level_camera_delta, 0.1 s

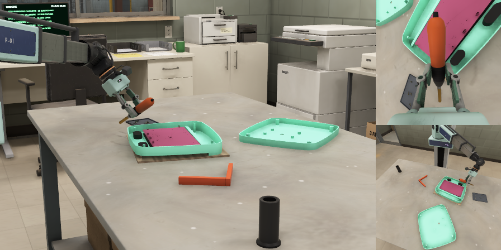R -177 374 1784, 60 80 -8, -56 34 -76, 29. Base. Camera 473, 0 23 97, 100 1 0

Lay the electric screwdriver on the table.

R443521496513518528471 B500500500
